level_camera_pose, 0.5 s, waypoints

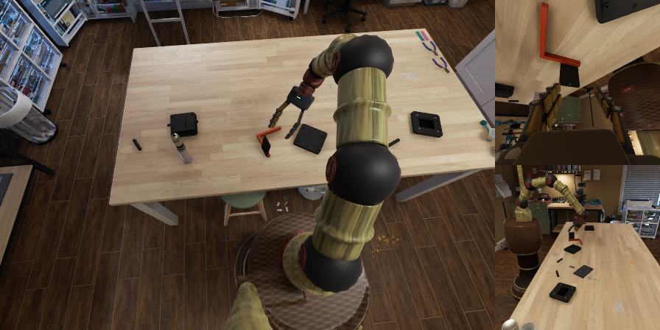R 143 804 535, -47 72 -52, 73 -1 -68, 73. Base. Camera 958, 0 91 42, 100 0 0
R536701384453572448573499432073 B500500500

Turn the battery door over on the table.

R538711384416534458544500410073 B500501500
